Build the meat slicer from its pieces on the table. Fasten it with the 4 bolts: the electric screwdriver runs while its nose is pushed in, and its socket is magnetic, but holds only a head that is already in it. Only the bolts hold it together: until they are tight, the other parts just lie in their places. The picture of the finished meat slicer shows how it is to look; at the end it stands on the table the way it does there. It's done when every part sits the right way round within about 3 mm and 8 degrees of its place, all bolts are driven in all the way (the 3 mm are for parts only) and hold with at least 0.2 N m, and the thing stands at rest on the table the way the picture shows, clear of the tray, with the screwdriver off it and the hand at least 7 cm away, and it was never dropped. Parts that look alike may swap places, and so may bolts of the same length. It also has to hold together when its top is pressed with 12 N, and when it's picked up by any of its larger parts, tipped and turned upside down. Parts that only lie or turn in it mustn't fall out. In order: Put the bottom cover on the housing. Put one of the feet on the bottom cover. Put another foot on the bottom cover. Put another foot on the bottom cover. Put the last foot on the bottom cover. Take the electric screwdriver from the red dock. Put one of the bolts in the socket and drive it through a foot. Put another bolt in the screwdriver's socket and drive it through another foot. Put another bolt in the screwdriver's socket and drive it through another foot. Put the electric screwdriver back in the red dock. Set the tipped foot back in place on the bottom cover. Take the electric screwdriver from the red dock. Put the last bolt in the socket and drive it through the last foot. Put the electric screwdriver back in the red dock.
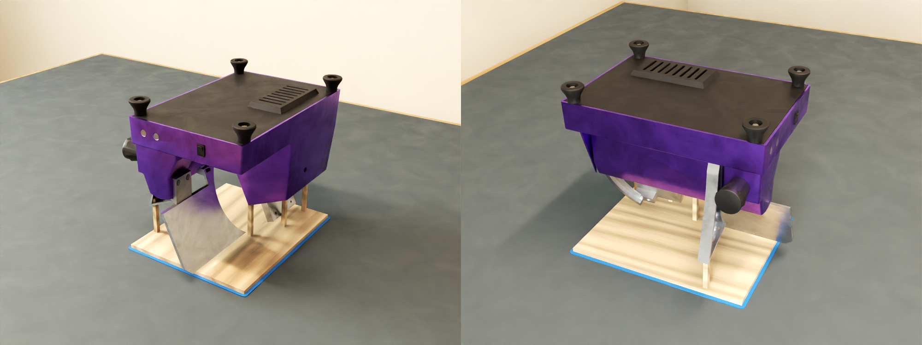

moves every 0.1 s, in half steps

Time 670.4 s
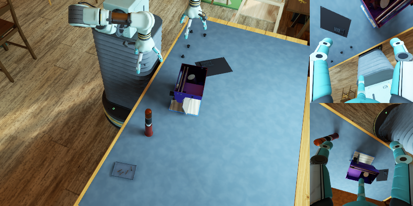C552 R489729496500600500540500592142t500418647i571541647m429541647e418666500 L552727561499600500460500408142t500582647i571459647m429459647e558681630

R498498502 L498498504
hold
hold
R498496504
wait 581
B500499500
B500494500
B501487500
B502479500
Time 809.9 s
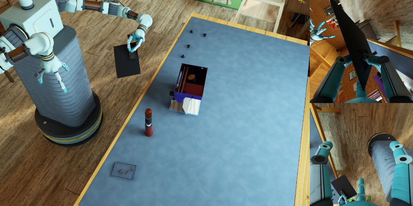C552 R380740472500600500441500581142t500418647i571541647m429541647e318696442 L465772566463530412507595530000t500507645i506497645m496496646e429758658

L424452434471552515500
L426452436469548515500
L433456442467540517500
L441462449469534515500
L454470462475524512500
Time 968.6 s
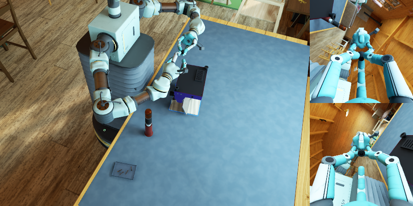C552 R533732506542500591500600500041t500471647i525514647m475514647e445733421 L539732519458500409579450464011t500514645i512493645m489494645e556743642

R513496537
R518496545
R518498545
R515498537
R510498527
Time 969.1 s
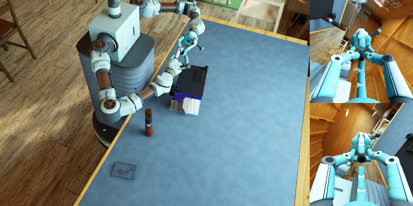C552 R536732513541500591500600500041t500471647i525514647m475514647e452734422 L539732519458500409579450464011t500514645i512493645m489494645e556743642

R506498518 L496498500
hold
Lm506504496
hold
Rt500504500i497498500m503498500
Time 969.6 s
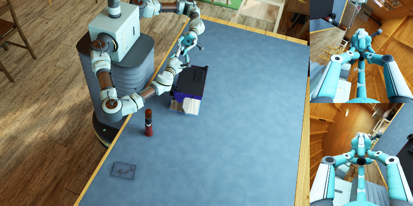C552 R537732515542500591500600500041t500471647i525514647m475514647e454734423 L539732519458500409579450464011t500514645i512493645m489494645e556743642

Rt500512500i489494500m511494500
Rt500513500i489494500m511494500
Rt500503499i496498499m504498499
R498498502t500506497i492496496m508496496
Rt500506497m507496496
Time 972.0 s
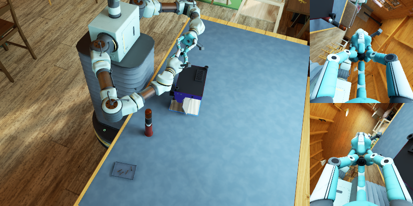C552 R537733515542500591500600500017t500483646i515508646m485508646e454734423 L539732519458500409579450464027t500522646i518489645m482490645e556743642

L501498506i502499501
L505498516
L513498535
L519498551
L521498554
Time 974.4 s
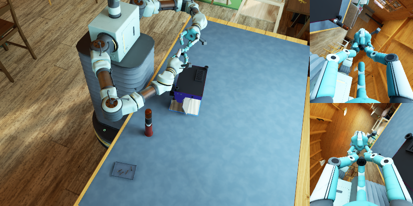C552 R538733514542504591497600497017t500483646i515508646m486509646e454732423 L544733530458504409579452462031t500523646i520488646m480489646e552743651

R521518468467500531500 L517500555545498508500
R530524455456504542500 L522500572561494509500
R537530444446506549500e535352529 L526500584571490510500
R541532436438510554500 L526500590577484509500
R542534434437514554500 L526500592581480509500
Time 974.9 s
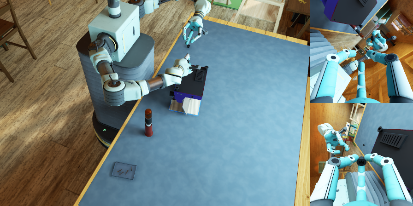C552 R545741504536545582467588466017t500483646i515509646m486509646e459708426 L549735546462540417584478451031t500523646i520488646m480489646e549724660

R544536432433518554500 L526500594583476507500
R546536432432520552500 L528502592583472505500
R546534432430520550500 L528502590581468503500
R546534434430522548500e595428598 L526504588578464499500
R547536438430524546500e601462595 L526504590576462495500
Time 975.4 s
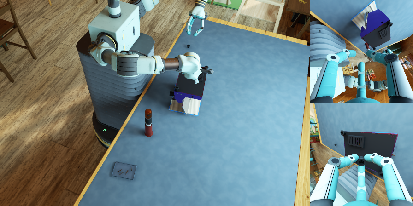C552 R553749491522584550437552442017t500483646i515509646m486508646e473684442 L554737563473576441593504462031t500523646i520488646m480489646e545707662

R547538440431524542500e606492591 L526506590576460491500
R543538446437524536500e602510587 L526506588573460489500
R536536453443520531500e593520578 L524508586571458486500e488430475
R527530465456516522500 L521508578565460484500
R516520478469510515500e554522545 L516506569557464483500
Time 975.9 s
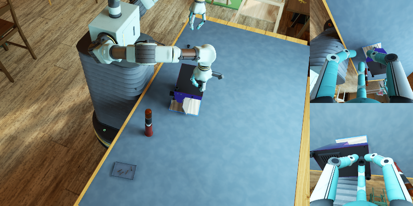C552 R562757478502600506419505441017t500483646i515508646m486508646e491684459 L561740584492598483600508498031t500523646i520488646m480489646e542694660

R507512489483506508500 L511504551543474484500
L507502534529482487500
L504500518517490492500
hold
L498498502
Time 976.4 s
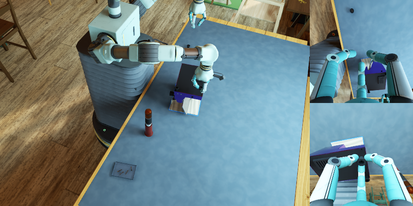C552 R563758477500600501418500442017t500483646i515508646m486508646e494685462 L563741591500600500600501509031t500523646i520488646m480489646e540689658

hold
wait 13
R498500498
R500506496
R504514496
R507524493
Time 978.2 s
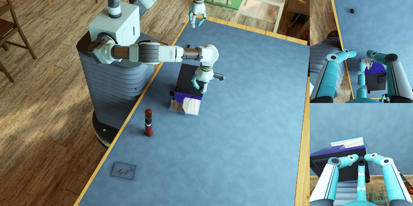C552 R563759477500600501418500442017t500483646i515508646m486508646e495686462 L563741591500600500600500509031t500523646i520488646m480489646e540688657

R511532493m505497498
R507534493
R504532496
R498524498
R496518498
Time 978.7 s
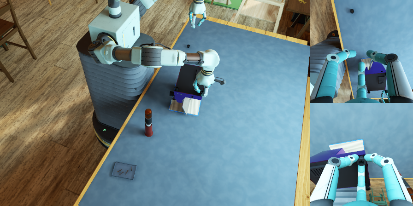C552 R565766476500600501418500442017t500483646i515509646m485508646e497690461 L563741591500600500600501509031t500523646i520488646m480489646e540689657

R496512498
R496506498
hold
hold
Rm506497497
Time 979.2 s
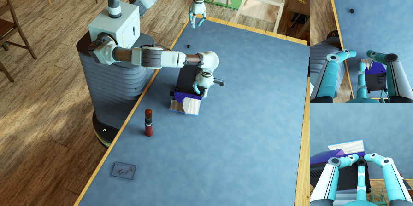C552 R565768475500600501418500442017t500484646i514508646m486508646e497691461 L563741591500600500600500509031t500523646i520488646m480489646e540688657

hold
hold
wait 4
Rt500502499i497498499m503499499
Rt500501500i499500500m501500500
Rt500498500i501501500m499501500
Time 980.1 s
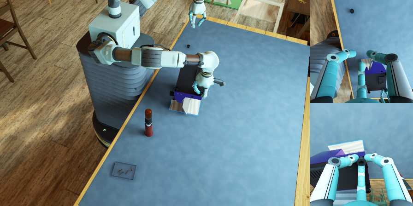C552 R565768475500600501418500442017t500483646i515509646m486509646e497691461 L563741591500600500600500509031t500523646i520488646m480489646e540689657

Rt500497500i502501500m498501500
hold
hold
Rt500499500i502501500m498501500
R496498500t500498500
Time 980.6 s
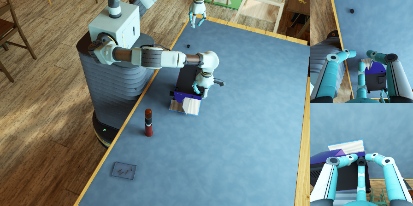C552 R565768475500600501418500442023t500480646i517510646m483510646e497691461 L563741591500600500600500509031t500523646i520488646m480489646e540688657

Rt500493501i506504501m494503501
Rm494503501
hold
Rt500498500i502501500
hold
hold
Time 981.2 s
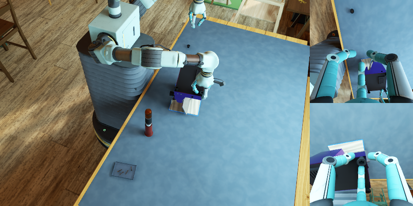C552 R565768476500600501418500442037t500473647i523513647m477513647e497691461 L563741591500600500600500509031t500523646i520488646m480489646e540688657

R498494498
R498488498
R496474500
R490460503
R486452505
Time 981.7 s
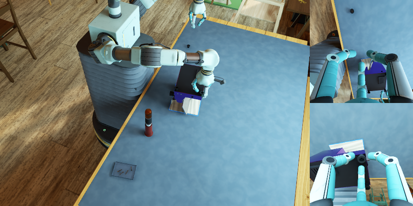C552 R565764476500600501418500442037t500473647i523513647m477513647e497690461 L563741591499600500600501509031t500523646i520488646m480489646e540689657

R482452506
R484462505
hold
hold
R496496500
hold
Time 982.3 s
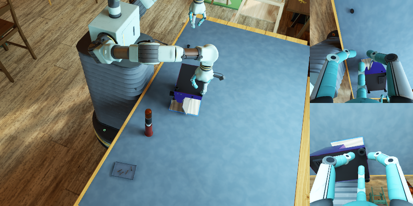C552 R563759477500600501418500442037t500473647i523513647m477513647e494686461 L563741591500600500600501509031t500523646i520488646m480489646e540689657

hold
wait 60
R492494497500504500500 L496502502
R486490495500510500500 L497510506t500501500i501499500
R469480489500522500500e482492481 L495528516
R450474482500536500500 L496548528t500501500m499499500
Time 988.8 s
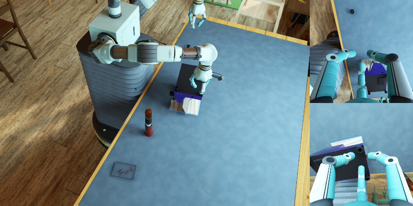C552 R560757476500600500414500448037t500473647i523513647m477513647e493685460 L563743592500600500600500509032t500524646i521488646m480488646e540690659

R429466474500552500500 L496572543t500501500
R409462468500566500500 L495590553t500501500i501500500m498499500
R396462463500574500500e412472441 L493602559t500501500
R388466462500578500500 L491606561t500501500i501499500
R386472460500580502500e404490438 L493606561t500501500i501499500
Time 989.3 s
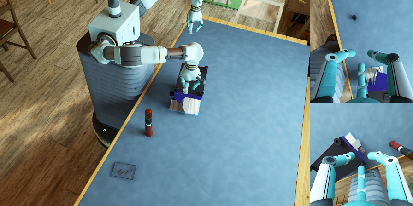C552 R544751470501600500401501488037t500473647i523513647m477513647e477678449 L562761602499600500600501509035t500525646i522487646m478487646e538702669

R386474460500582502500e402502436 L495604559t500501500i501499500m499499500
R386474460500582502500 L497604558t500501500
R386470460500580500500e397508447 L495604561t500501500i501499500
R388470460500580500500 L495606561t500501500
R388470460500580500500e397524453 L496608563t500501500i501500500m499499500
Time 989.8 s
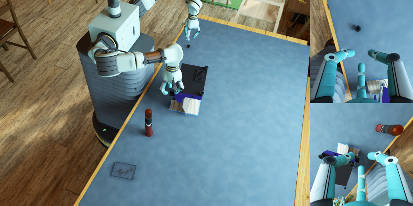C552 R521745461501600500410501543037t500473647i523513647m477513647e454678437 L562783614499600500600501509038t500527646i523486646m477487646e532715678

R394472461500576502500 L497602558i501500500
R402476464500568502500 L497594553
R421480471500554502500e431528474 L496574541
R444484479500540502500 L495552531
R467488487500524502500 L496530518
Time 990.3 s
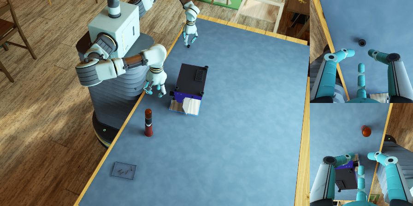C552 R502741454501600500439500580037t500473647i523513647m477513647e436684430 L561802625499600500600501509039t500527646i524486647m476486646e527723683

R483494493
hold
R496498500500502500500
hold
hold
hold
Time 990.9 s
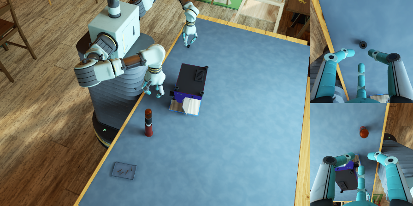C552 R501740454500600500442500582037t500473647i523513647m477513647e435685430 L561803625500600500600500509039t500527646i524486647m476486646e527724684

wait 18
L500498502
L503504506
L507514509
L511528515
L516538519m499500500
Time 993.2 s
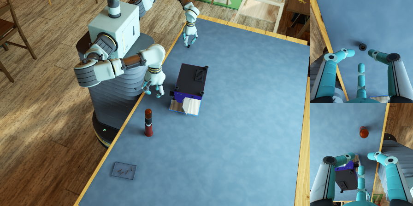C552 R501740454500600500442500582037t500473647i523513647m477513647e435685430 L562805627499600500600501509039t500527646i524486647m476486646e527724684

L514538517t500496499i495503499m504502499
L509536511i494503498m505503499e506516495
L503528506t500495498i494504497m506504498
L500522504t500501501i502499501m499500501
hold
